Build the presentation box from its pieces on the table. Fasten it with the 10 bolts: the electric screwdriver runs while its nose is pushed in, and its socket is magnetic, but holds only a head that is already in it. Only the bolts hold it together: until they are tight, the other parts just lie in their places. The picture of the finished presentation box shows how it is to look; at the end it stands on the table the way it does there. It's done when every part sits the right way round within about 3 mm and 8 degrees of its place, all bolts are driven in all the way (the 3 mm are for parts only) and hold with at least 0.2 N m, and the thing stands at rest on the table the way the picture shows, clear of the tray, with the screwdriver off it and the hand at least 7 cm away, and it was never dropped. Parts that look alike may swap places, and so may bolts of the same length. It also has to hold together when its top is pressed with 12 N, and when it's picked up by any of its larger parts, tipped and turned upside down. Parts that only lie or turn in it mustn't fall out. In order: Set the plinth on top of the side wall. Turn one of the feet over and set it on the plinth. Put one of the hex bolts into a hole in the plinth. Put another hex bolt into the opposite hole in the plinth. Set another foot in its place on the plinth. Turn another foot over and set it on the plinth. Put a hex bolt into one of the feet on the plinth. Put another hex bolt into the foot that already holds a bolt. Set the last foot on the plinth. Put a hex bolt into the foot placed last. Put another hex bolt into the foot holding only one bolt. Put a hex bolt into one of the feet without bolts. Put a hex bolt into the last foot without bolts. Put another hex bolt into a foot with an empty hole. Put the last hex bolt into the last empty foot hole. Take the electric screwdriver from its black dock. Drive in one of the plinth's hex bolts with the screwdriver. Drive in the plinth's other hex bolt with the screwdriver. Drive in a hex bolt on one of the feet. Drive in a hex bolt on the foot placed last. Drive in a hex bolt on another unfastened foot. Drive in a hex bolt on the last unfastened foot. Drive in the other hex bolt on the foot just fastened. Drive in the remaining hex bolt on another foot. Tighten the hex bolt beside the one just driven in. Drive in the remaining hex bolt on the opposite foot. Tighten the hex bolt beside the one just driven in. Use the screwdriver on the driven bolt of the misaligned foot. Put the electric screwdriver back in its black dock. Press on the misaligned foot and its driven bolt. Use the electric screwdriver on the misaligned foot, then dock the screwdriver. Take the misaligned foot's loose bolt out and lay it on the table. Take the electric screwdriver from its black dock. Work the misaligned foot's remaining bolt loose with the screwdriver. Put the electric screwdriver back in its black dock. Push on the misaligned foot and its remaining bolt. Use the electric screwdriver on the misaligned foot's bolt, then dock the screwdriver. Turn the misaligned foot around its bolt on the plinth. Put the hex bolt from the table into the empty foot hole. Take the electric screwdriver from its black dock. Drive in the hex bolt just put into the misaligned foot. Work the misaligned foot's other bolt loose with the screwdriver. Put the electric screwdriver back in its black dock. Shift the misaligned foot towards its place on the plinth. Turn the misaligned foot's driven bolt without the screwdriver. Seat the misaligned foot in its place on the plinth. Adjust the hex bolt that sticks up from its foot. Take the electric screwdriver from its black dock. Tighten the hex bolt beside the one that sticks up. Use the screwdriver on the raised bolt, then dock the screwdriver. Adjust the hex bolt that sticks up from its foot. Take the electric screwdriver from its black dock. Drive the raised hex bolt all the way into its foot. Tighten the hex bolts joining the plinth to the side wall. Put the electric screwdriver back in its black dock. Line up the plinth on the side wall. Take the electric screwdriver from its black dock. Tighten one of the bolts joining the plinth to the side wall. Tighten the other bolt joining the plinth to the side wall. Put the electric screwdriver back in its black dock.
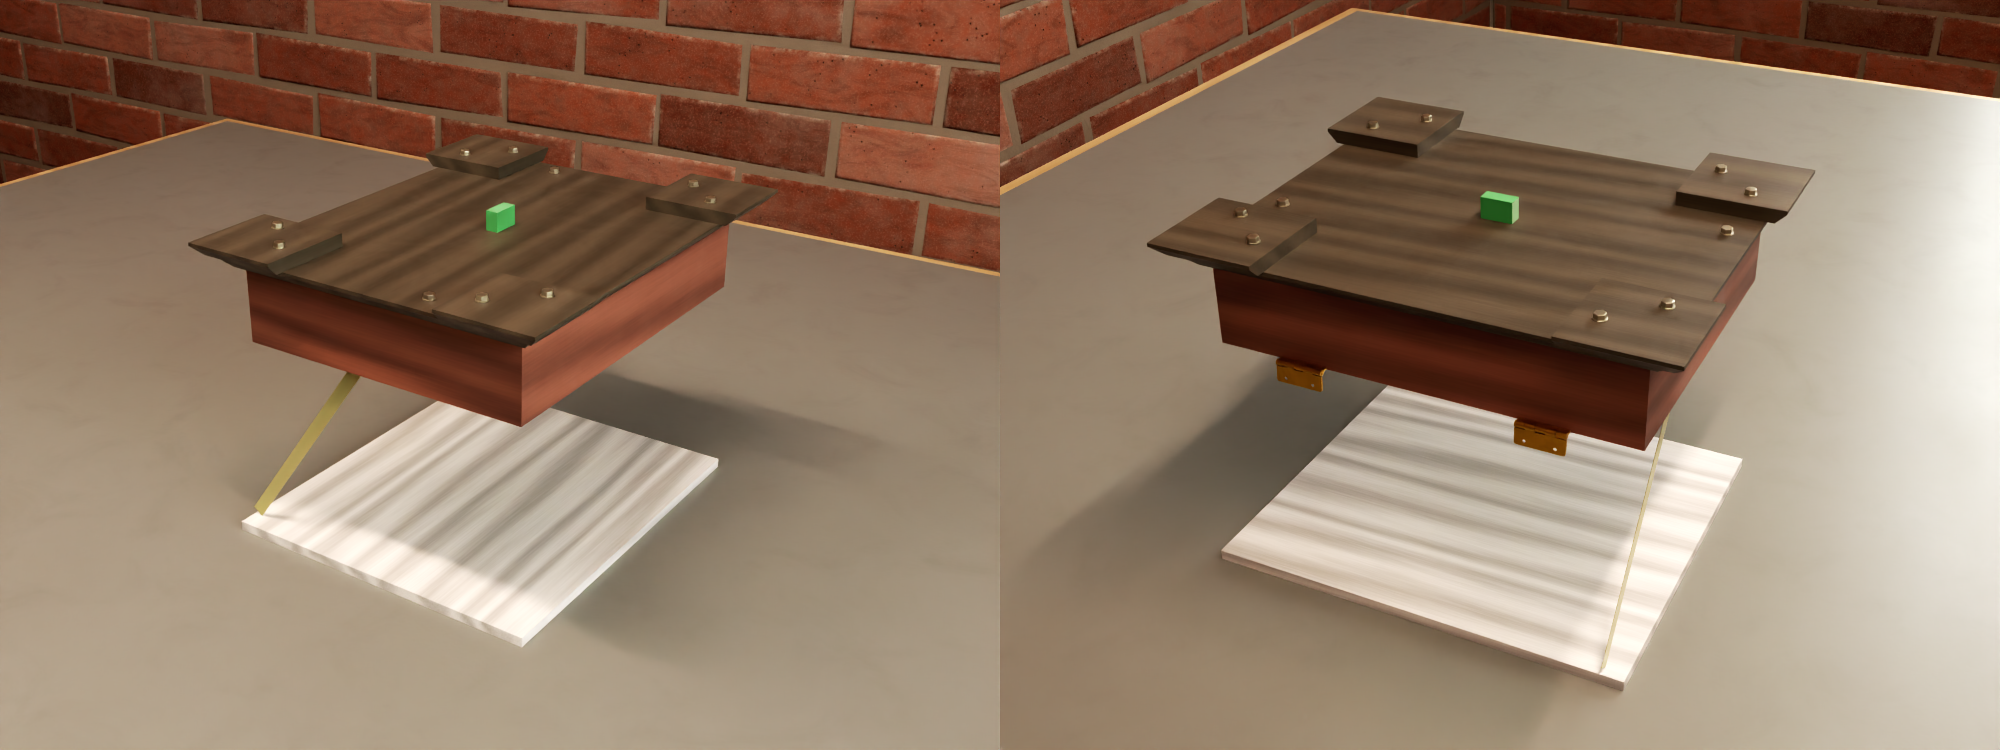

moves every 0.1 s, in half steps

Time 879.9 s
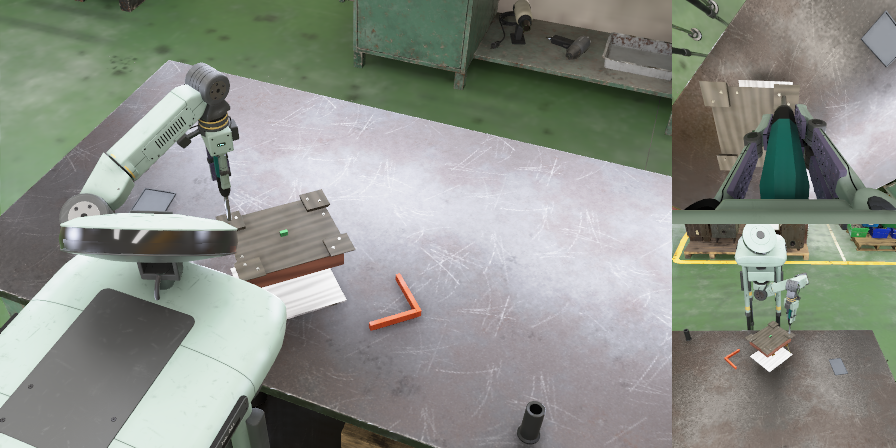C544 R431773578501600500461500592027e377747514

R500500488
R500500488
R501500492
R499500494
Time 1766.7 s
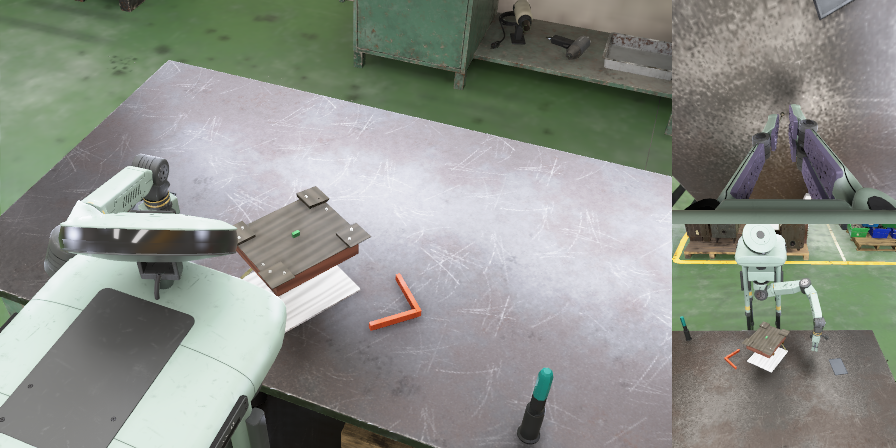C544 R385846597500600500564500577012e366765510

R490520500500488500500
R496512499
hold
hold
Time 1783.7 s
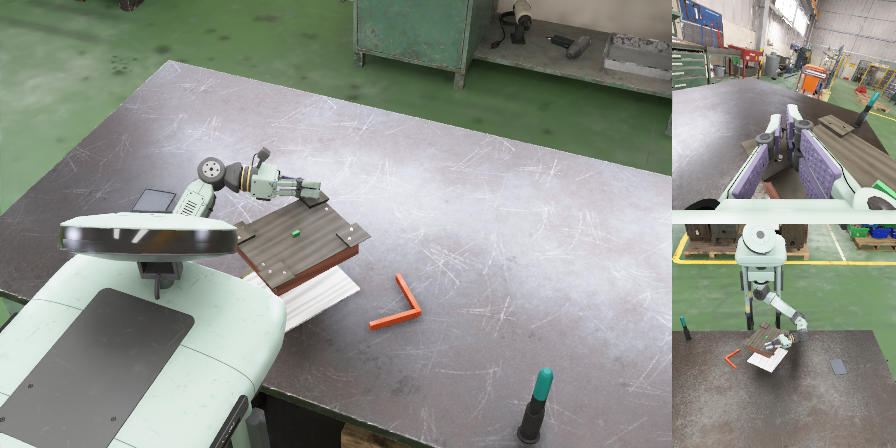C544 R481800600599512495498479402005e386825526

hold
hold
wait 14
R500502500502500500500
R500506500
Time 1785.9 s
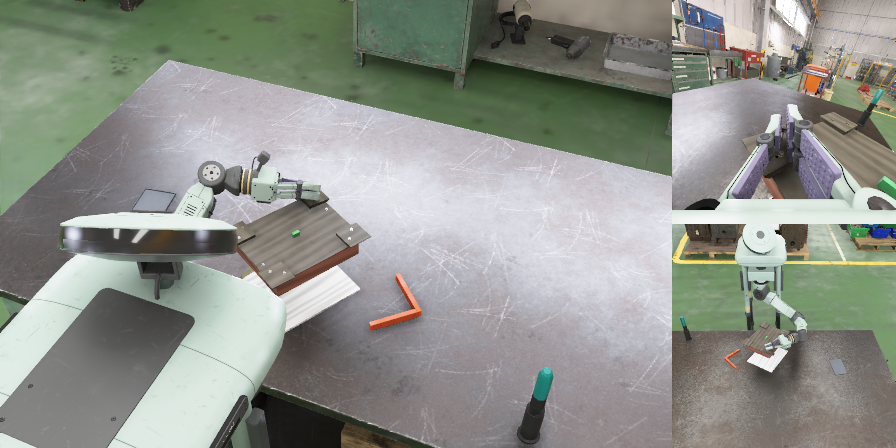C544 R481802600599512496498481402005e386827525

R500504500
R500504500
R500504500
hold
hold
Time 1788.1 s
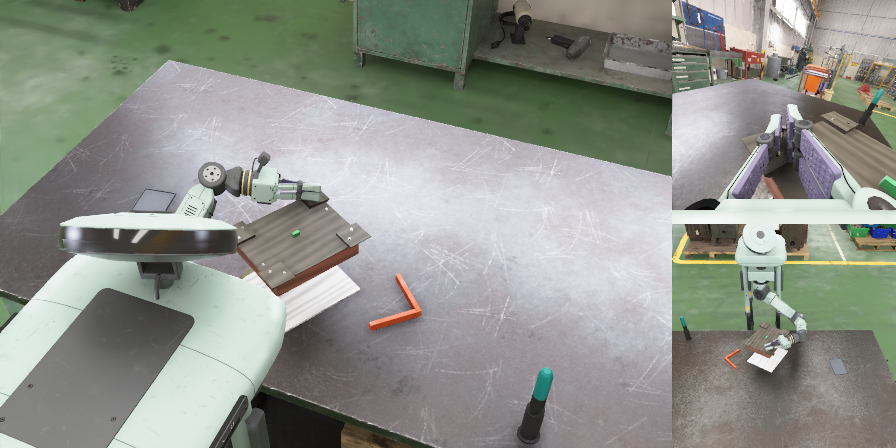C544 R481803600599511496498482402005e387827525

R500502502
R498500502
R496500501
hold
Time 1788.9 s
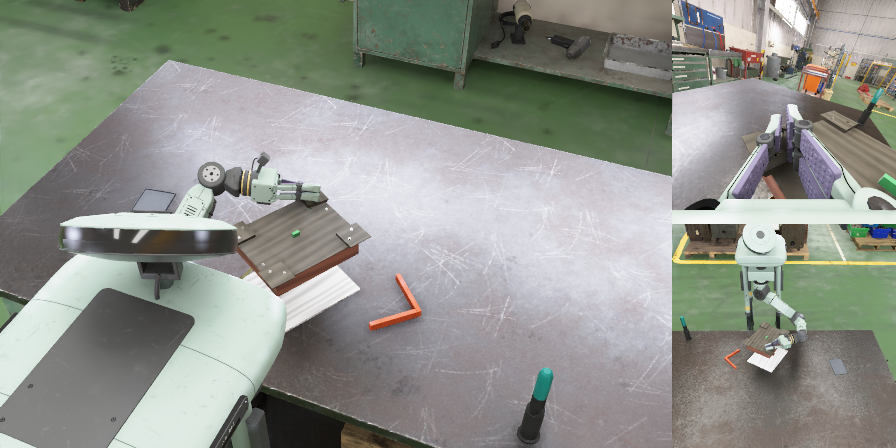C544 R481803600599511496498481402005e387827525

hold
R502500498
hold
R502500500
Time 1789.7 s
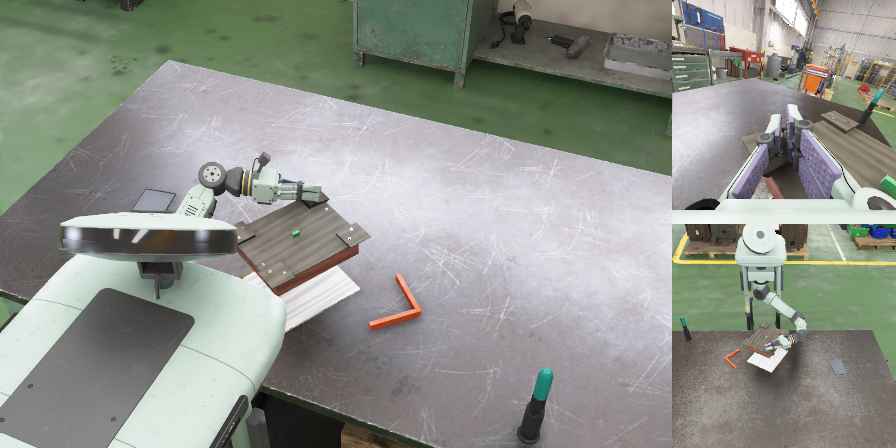C544 R481803600599512496498481402005e387827525

R498502500
hold
hold
hold
hold
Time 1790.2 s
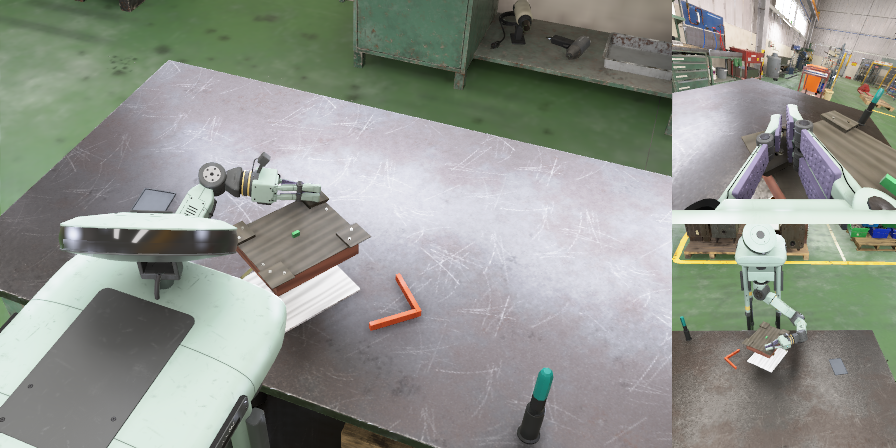C544 R481803600599511496498481402005e387828525

hold
hold
hold
hold
hold
R500502500
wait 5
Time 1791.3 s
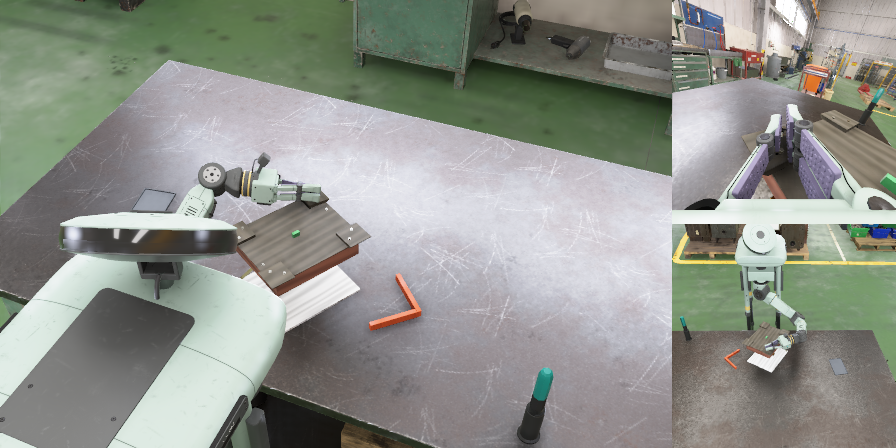C544 R481803600599512496498481402005e387828525

hold
hold
hold
hold
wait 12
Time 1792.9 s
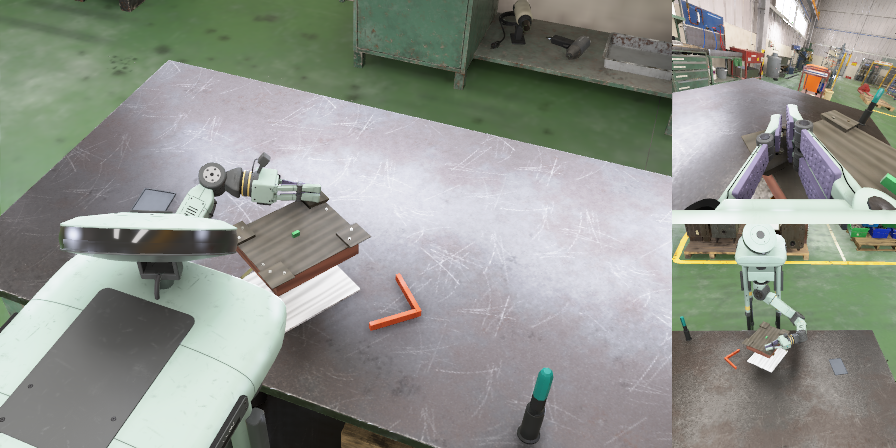C544 R481803600599512496498481402005e387828525

hold
hold
hold
hold
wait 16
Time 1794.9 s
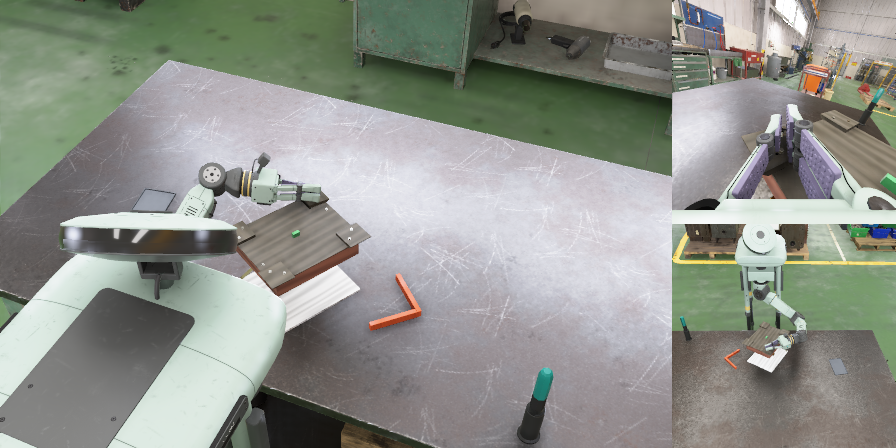C544 R481803600599512496498481402005e387828525

hold
R500500500500500500514
R500500500500500500505
hold
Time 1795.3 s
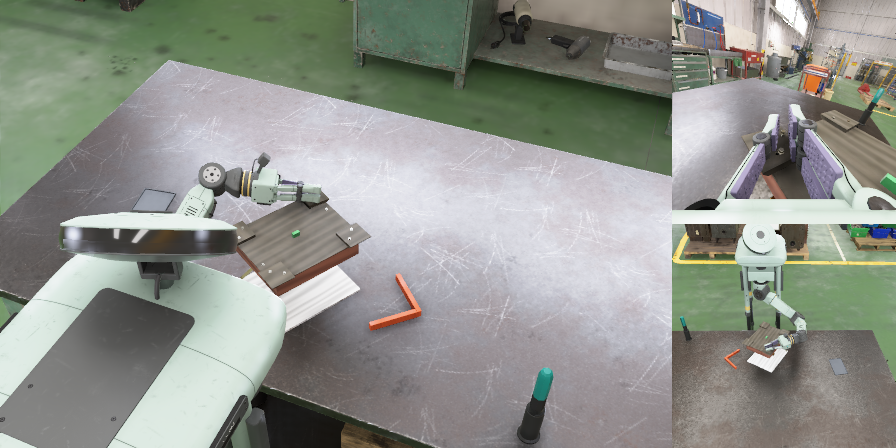C544 R481803600599512496498481402011e387828525

hold
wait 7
R500498500
R500496500
R500492500
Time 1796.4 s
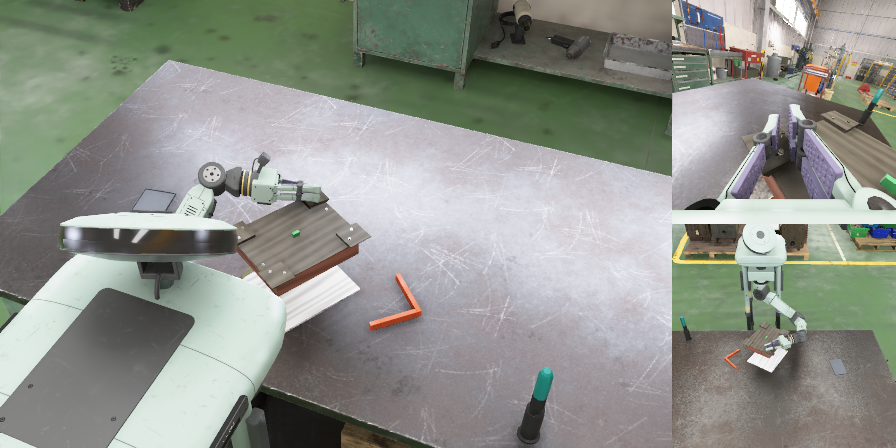C544 R481803600599512496498481402011e387827525

R500488500
R500480500
R500478500
R500482500
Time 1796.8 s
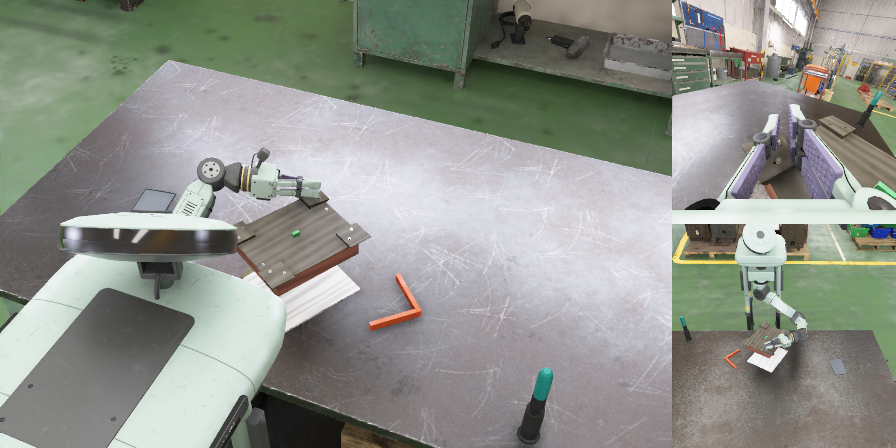C544 R481799600599512496498482402011e386826526

R500488500
hold
hold
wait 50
R502498498
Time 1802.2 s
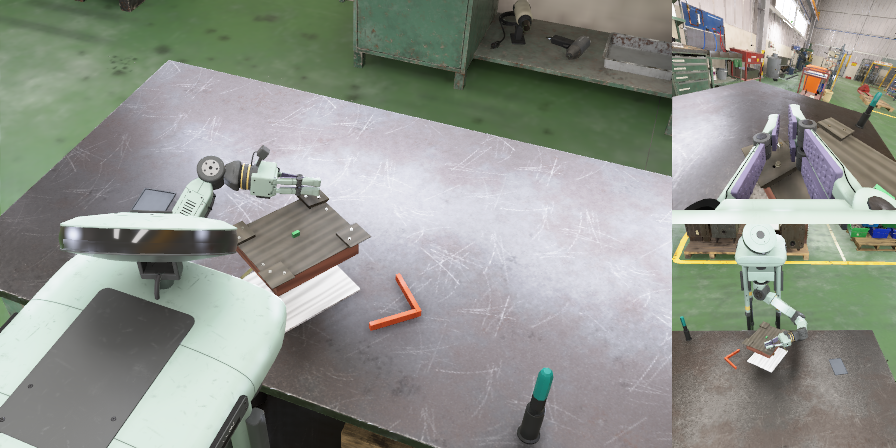C544 R481798600599512496498481402011e386825526

R505492495498500502500
R514486485493500505533
R526482471486498511500
R539484455478496516500
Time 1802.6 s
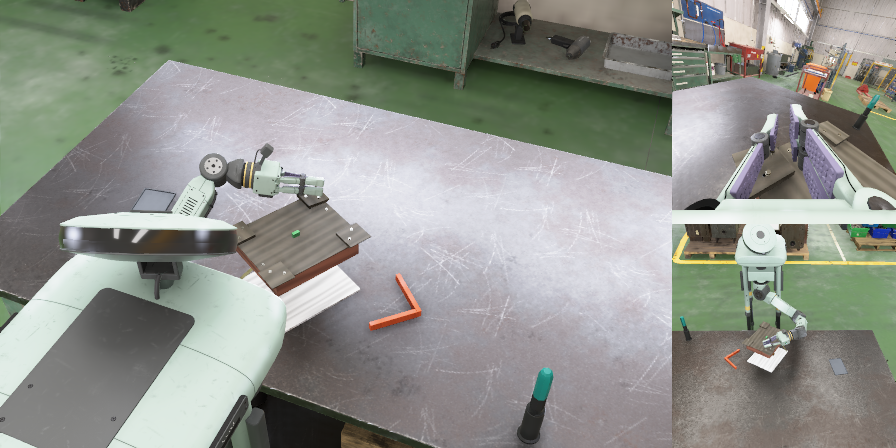C544 R483796598599514496499478402014e385822526

R554484438473494521500
R566486426468492524500
R570486421466490526500
R570486421466488526500e477406508
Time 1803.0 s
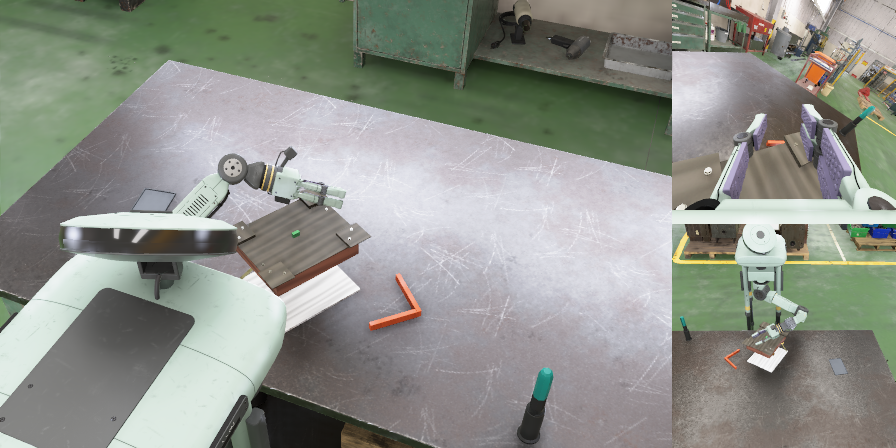C544 R496792583595531496510457410044e379811527

R570488421466486526500
R571490419466484526500
R571488419466484526500
R570488421468482524500
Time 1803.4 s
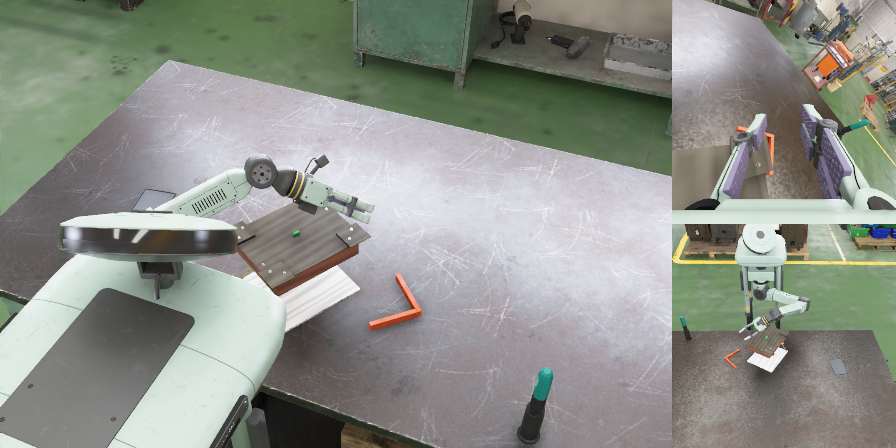C544 R511790566588547497529441425044e379787530

R570488421468482524500
R572488421470480525500
R572484421470478525500
R571484419472476525500e579390509
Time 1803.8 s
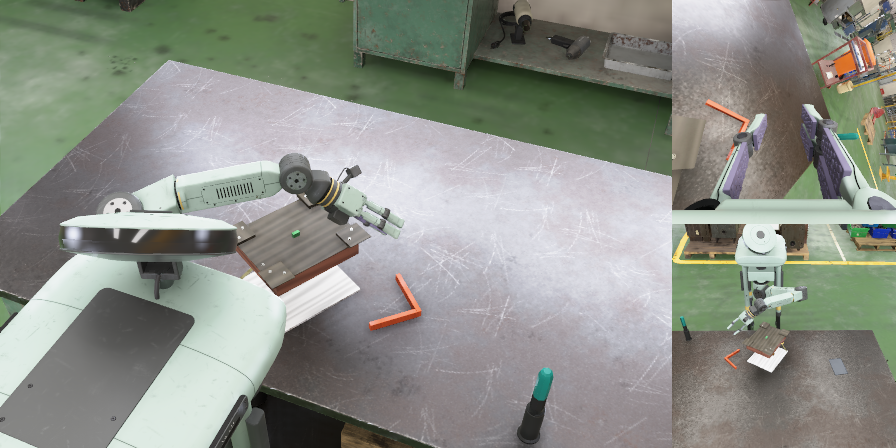C544 R525788550578562497550434444044e389760531

R570486421472476525500e587432520
R572490421474474525500e596456530
R570494423476472524500e605472533
R570498421476470524500e613480531
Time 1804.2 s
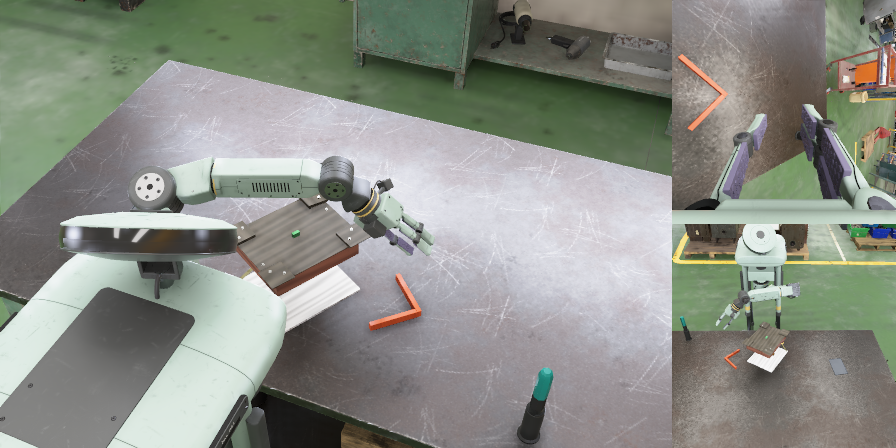C544 R539786534566575497570437467044e409748536

R569506419476470526500e623490530
R571508419478468526500e634500526
R569508419480468526500e639508519
R569508417482468525500e646516509
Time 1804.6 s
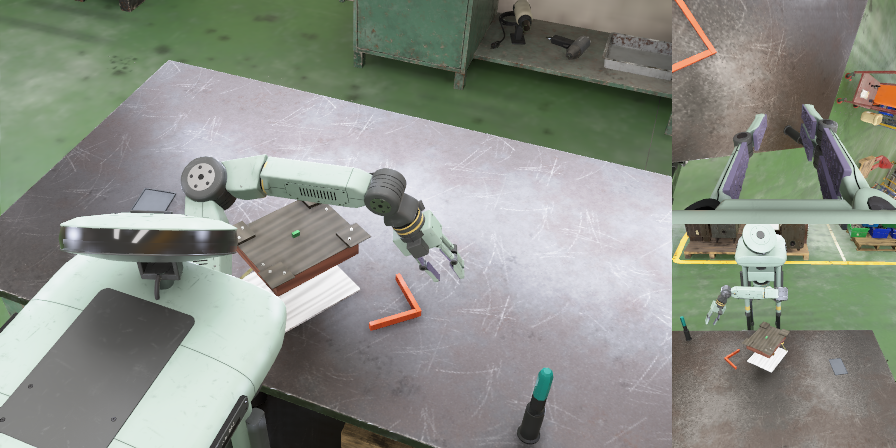C544 R554787517551586498586449494044e436748541

R570510421484466525500e648522499
R572510421486466523500e652532488
R573508418486464525500e656538475
R573510416488464524500e655540459
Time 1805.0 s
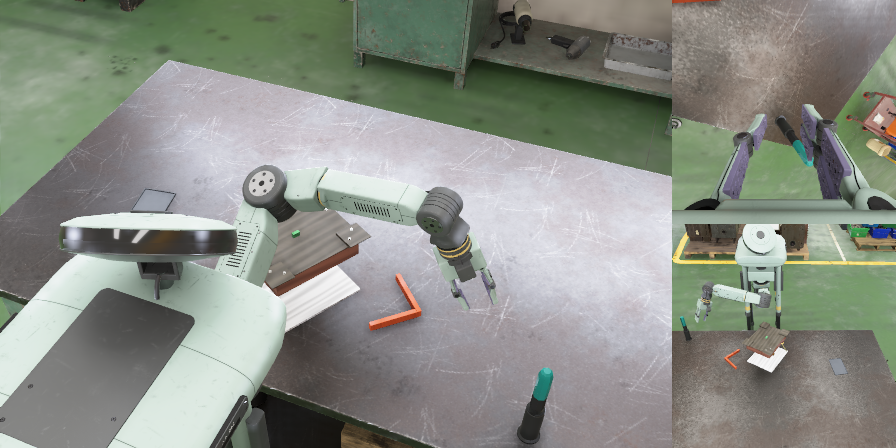C544 R566789502538593498592463517044e467754539

R571512417490464524500e640520439
R569514417492464524500
R569510419494464523500
R568510421494464523500
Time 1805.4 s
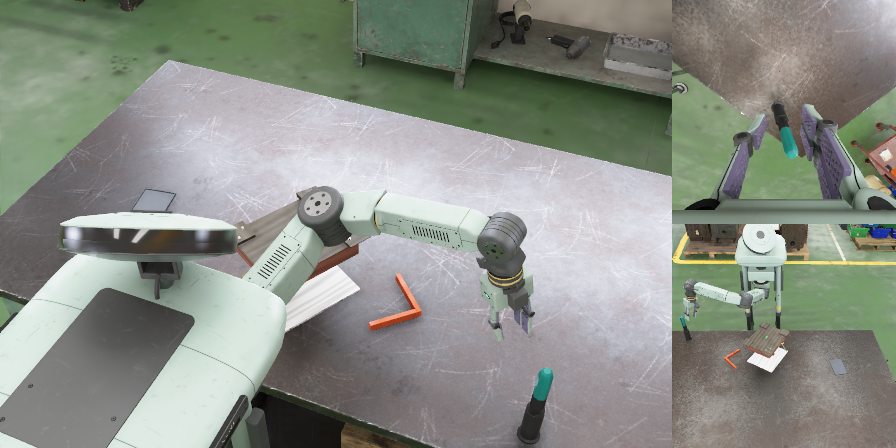C544 R582791483517598499588485545044e494755523

R566510426496464523500
R559510431497468521500
R547508445500476514500
R534508462500482510500
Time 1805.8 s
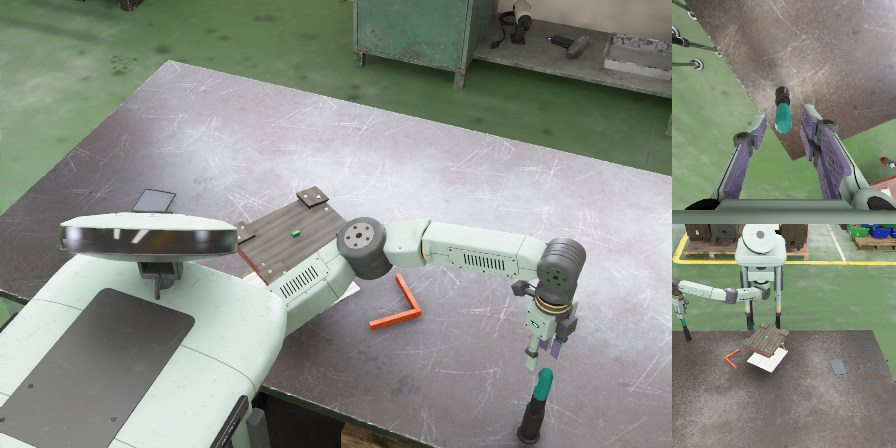C544 R594793469502600499577499564044e511756501

R519508481
R509506492500496500500
hold
R500500500
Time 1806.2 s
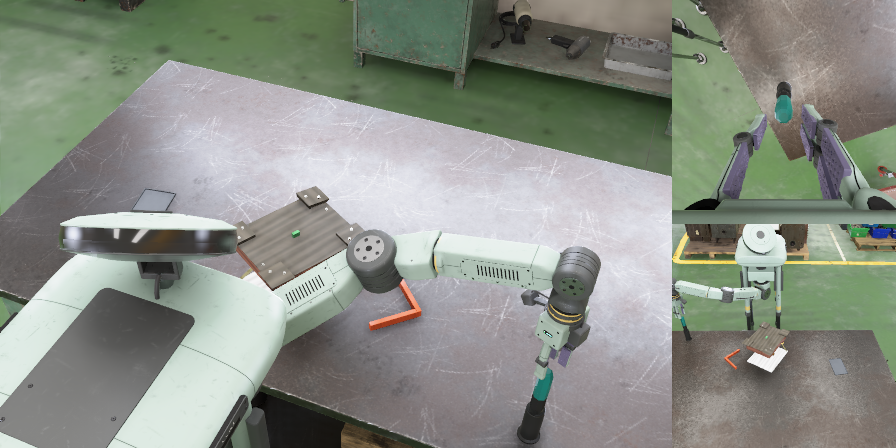C544 R597795466500600499573501568044e514757496

hold
hold
hold
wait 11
R500502500
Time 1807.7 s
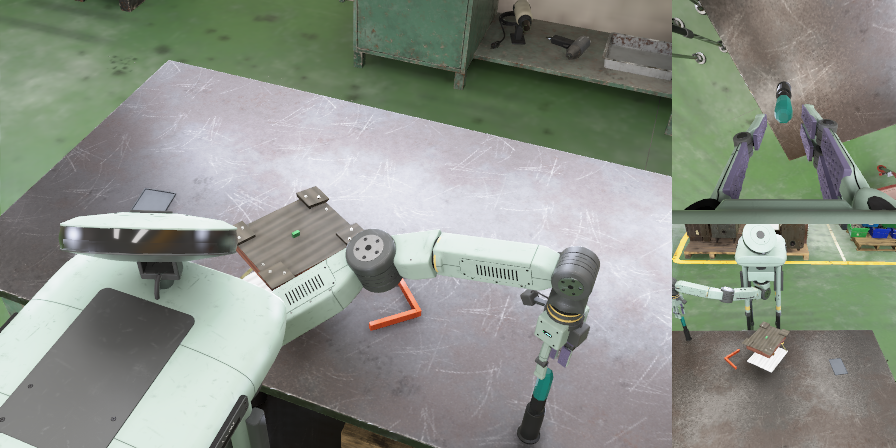C544 R597795466500600499574500568044e514756496

R500506500
R500512498
R500522498
R502532500
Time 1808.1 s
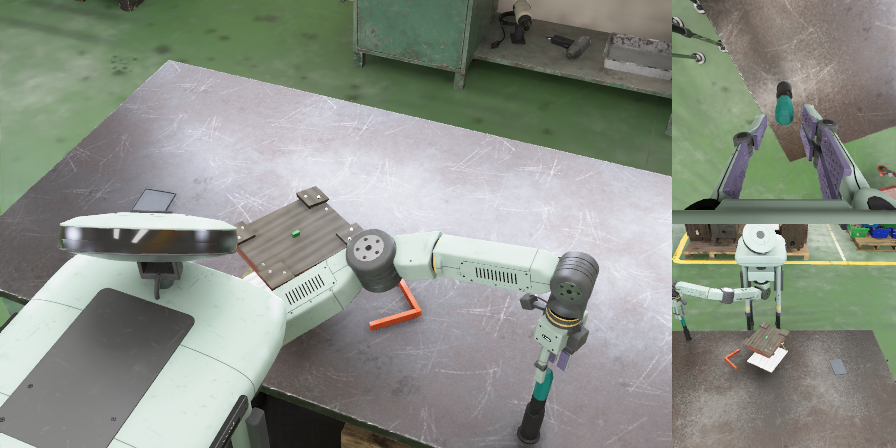C544 R597798466500600499574500568044e514757497

R500544500
R500554498
R500564500
R500566500
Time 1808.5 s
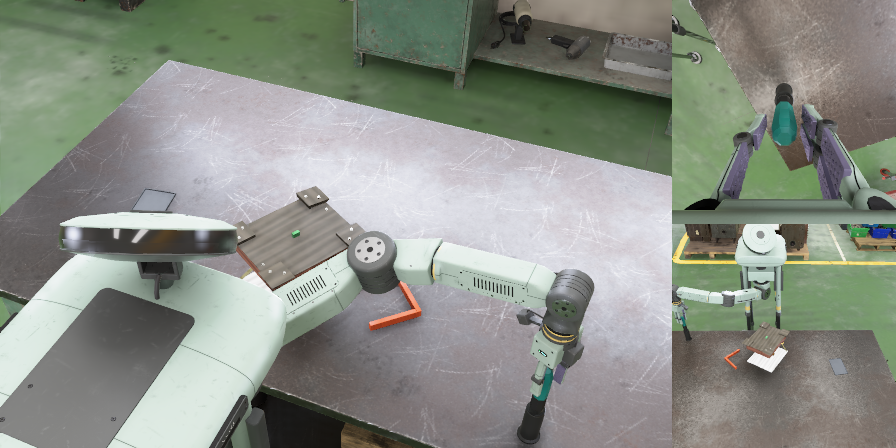C544 R597809466500600500574500568044e514762500

R498564500
R498558500
R500546500
R502534500
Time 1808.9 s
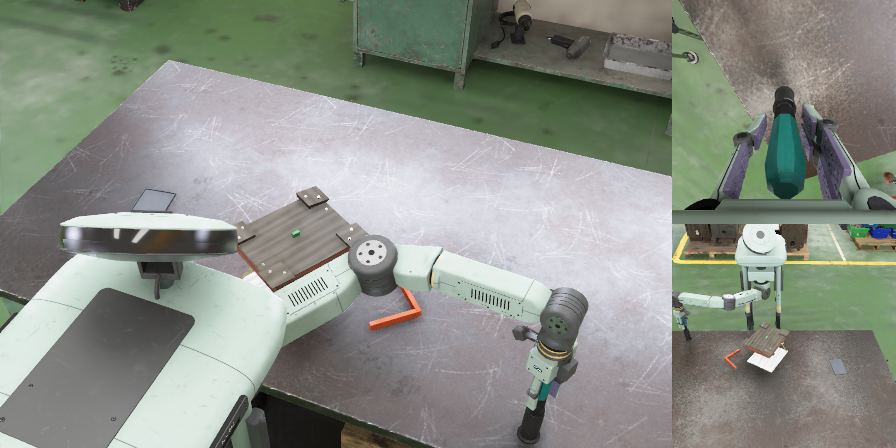C544 R596820466500600500573500568044e514767503

R500524500
R500514502
hold
hold
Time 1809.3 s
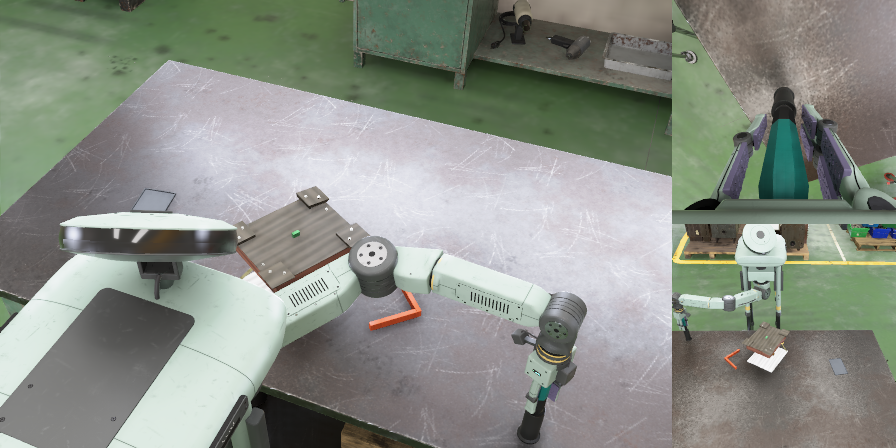C544 R597823466500600499573500568044e515769504

R500500500500500502460
R500500500500500502460
R500500498500500500460
R500500500500500500465
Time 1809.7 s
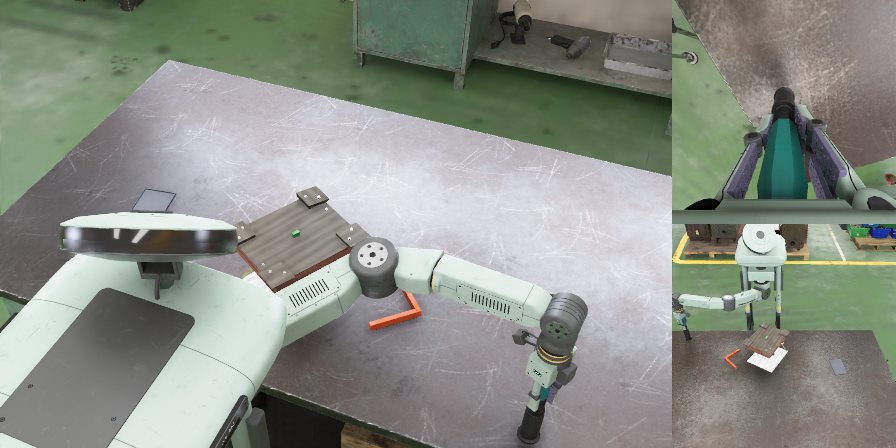C544 R597823466500600500573501568027e515769503

hold
hold
hold
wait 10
R500496500
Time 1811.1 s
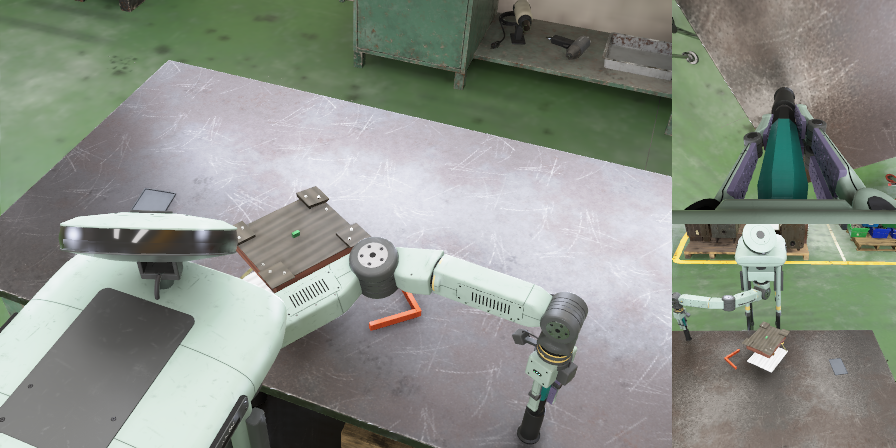C544 R597823466499600499573501568027e515769503

R500488500
R500474500
R500454498
R500440498
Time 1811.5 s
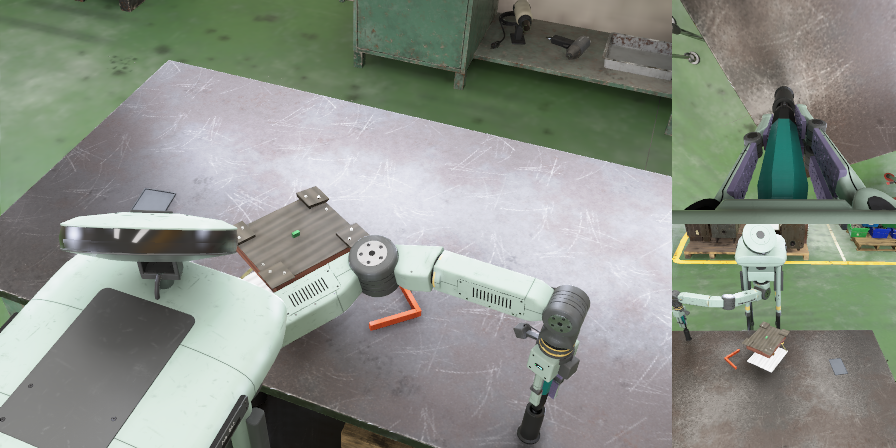C544 R597817466499600499573501568027e515767503

R498434498
R500432500
R500432500
R497434505500496500500
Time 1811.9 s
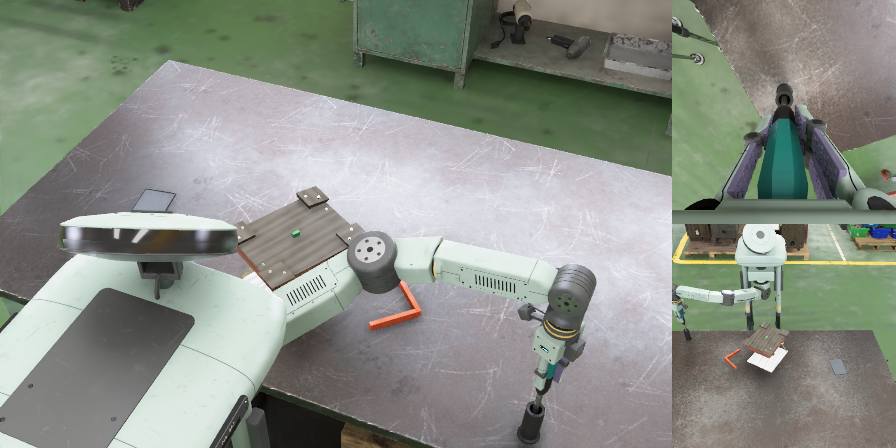C544 R597805466499600499573501568027e515761499

R486442515500490500500
R473452531500484500500
R456466552500476500500
R441474571500470500500
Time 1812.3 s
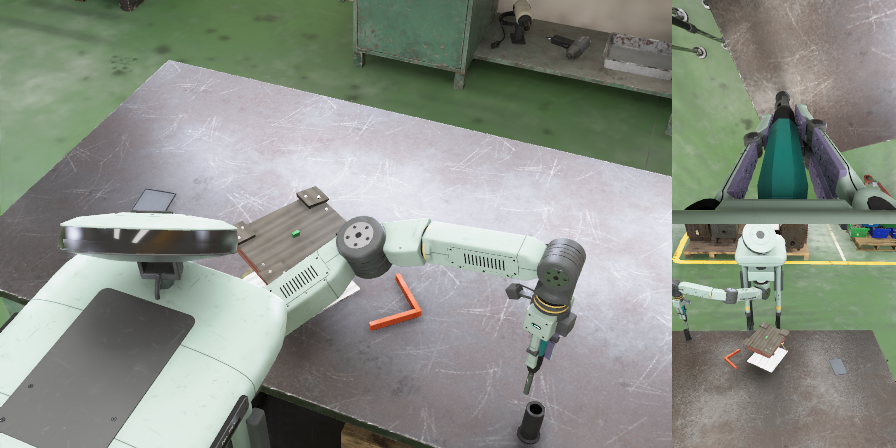C544 R590795474500600500563500577027e510755504

R432480579500472500500e428468575
R431480581500478500500e416440557
R429484583500480502500e408430544
R431484583500482502500e411440538
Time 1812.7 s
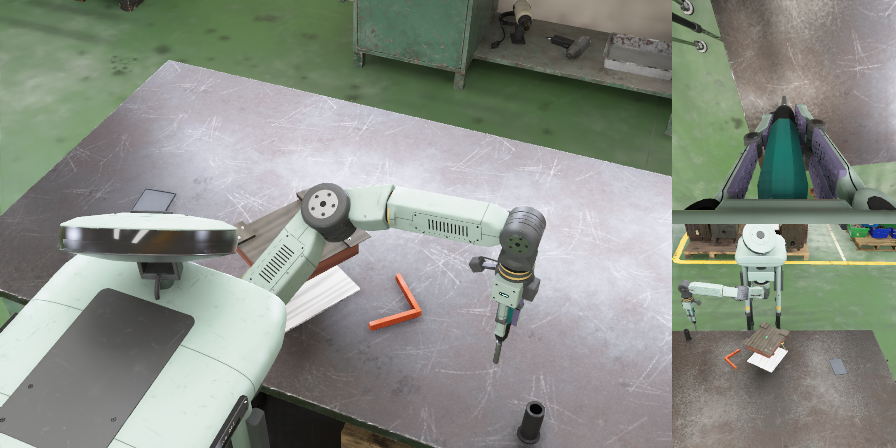C544 R576791491500600500550500587027e493745517

R429484585498484502500
R431484583498486502500
R429484585500486502500
R431482583500486500500e425496537
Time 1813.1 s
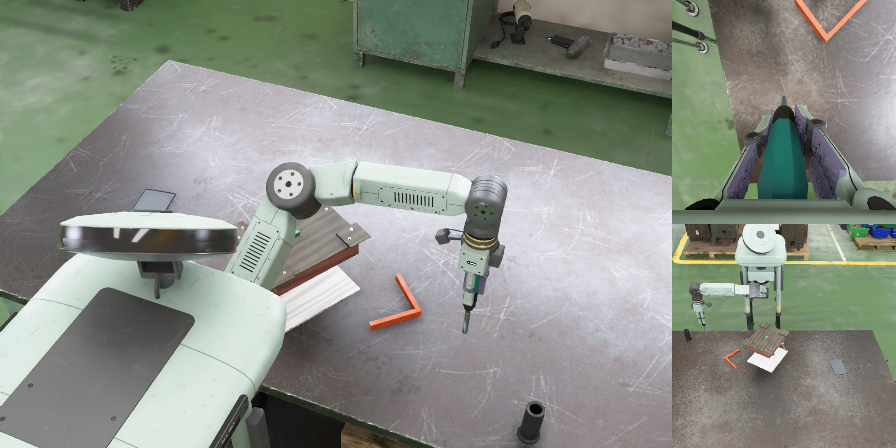C544 R562788508500600500541500591027e476739525

R429482583500486500500
R427484586500486500500e427508537
R429484583500486502500e431516536
R429484585500486502500
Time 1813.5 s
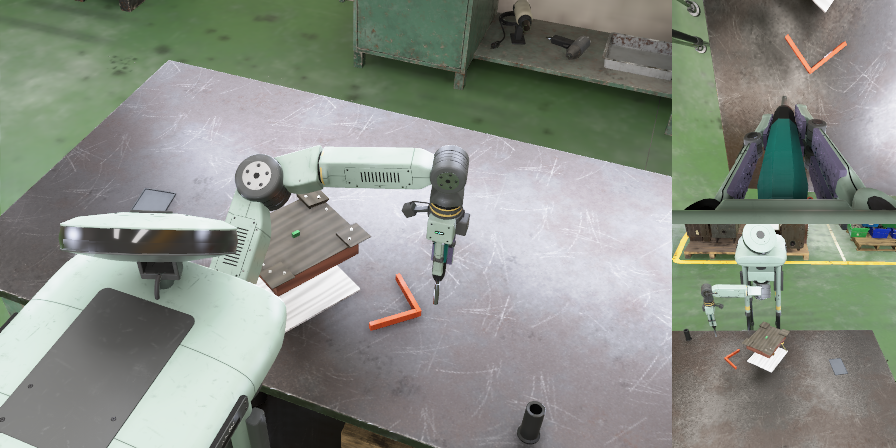C544 R548785525501600499531501595027e460740533

R431484583500488502500
R431480585500488500500
R431476583500486500500
R433474581500486502500
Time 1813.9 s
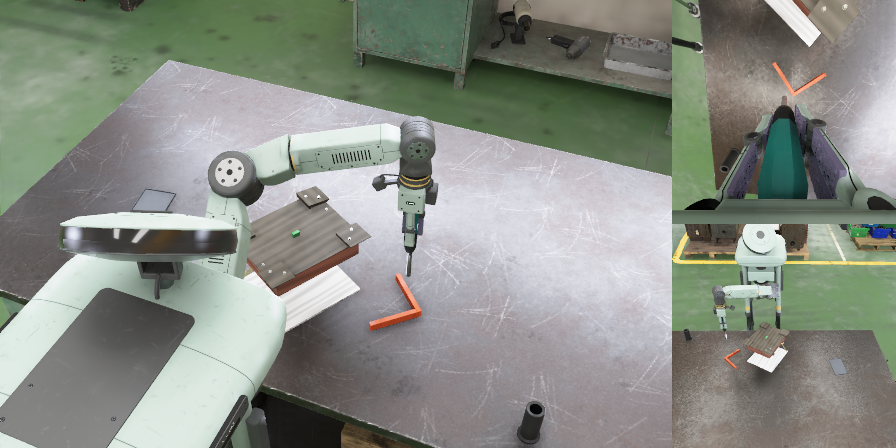C544 R533781543501600499522501597027e447740536

R436470578500488502500e454500504
R433468583500488502500
R433470581500486500500
R429470581502486500500
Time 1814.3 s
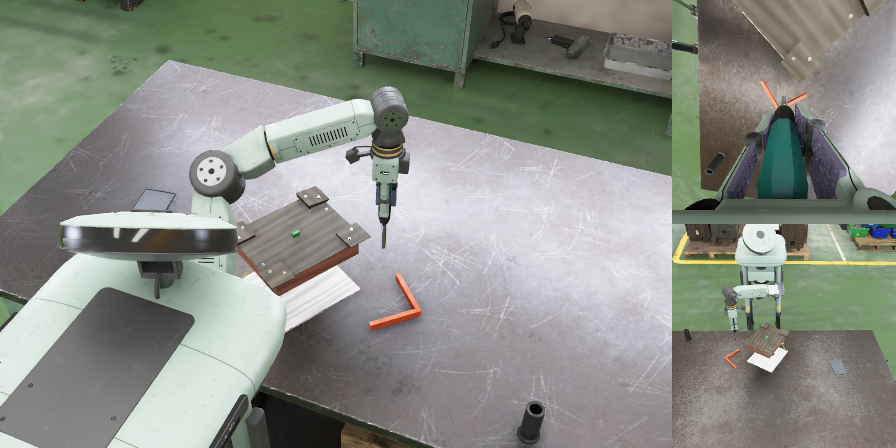C544 R520775560500600499513501599027e437740537

R430476579502486500500
R429482581500484502500
R429494583500482502500
R429498583500482500500
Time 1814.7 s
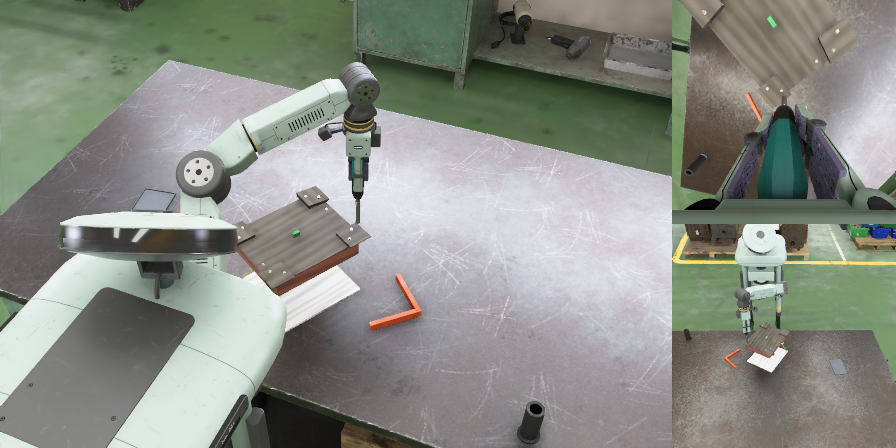C544 R505773576500600499502501600027e431740537

R429498581502480500500
R431496583502476500500
R438498576502474502500
R444496566500472502500
